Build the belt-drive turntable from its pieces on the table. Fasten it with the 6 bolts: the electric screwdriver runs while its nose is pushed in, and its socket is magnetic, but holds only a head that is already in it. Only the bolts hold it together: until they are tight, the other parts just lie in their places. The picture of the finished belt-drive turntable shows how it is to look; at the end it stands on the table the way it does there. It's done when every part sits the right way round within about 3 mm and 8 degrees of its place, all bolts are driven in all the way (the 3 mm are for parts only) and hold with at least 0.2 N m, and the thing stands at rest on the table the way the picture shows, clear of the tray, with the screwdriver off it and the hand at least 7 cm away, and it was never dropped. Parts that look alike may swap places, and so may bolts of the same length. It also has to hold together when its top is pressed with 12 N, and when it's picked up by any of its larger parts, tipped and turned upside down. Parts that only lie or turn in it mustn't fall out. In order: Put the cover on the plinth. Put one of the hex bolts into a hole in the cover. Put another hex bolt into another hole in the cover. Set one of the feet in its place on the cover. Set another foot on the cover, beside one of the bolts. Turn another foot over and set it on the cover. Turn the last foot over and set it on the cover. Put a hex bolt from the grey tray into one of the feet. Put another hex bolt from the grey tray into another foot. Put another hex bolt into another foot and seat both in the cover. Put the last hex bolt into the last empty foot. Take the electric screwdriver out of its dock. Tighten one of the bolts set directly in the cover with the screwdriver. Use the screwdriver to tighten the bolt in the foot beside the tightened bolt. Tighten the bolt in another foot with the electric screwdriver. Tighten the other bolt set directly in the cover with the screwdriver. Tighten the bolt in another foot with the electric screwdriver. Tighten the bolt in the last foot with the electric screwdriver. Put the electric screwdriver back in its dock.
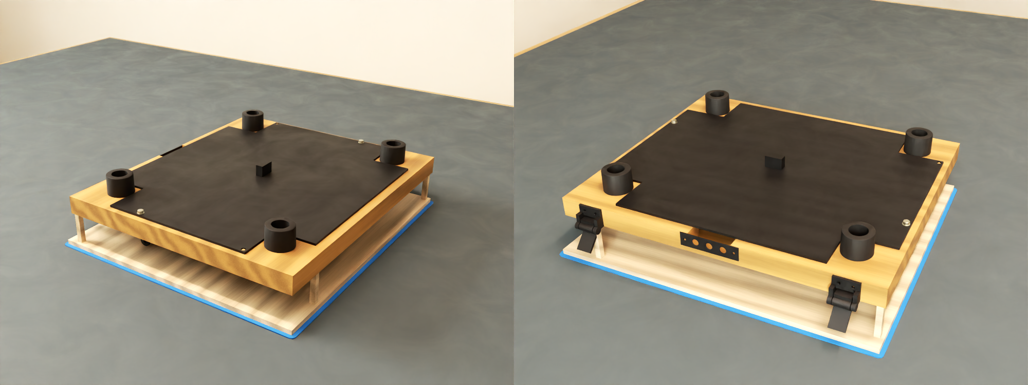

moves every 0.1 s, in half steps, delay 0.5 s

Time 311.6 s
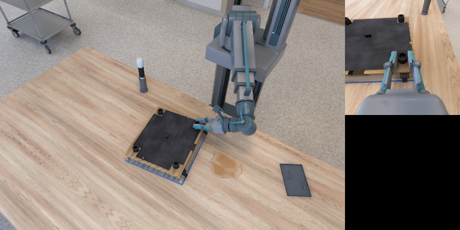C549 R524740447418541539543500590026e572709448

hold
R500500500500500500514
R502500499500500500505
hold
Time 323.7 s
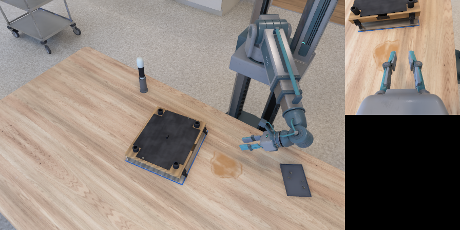C549 R573736414428564528543508590030e611695423

R608534433488512462500
R596536442491514463500
R574534458492516467500
R545530477494516472500
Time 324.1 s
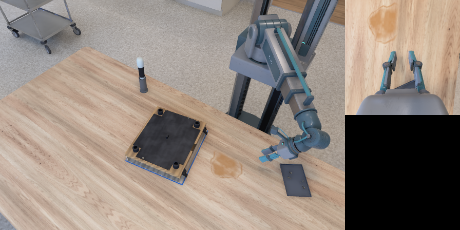C549 R593742402447582520548510587030e619691417

R520522491498514482500
R507514495
hold
hold
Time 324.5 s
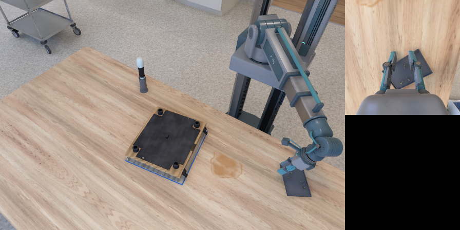C549 R611748391468593516556505582030e625690408

R498500501499500498500
hold
hold
R500500500
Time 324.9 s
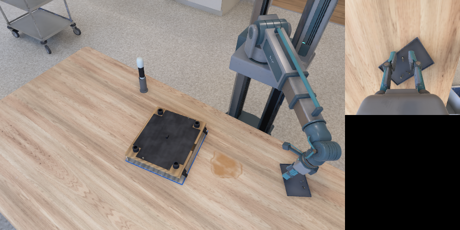C549 R616751389478596517563501578030e624692405

hold
hold
hold
hold
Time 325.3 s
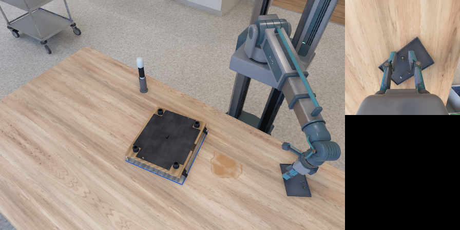C549 R616751389479596516563500578030e623692405

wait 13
R500500500501500502480
R500500500504496505500
R498502501506492506500
R500506500
R500510500503496503500
R502510499501498502500
R502512499
R503510501
R503508501
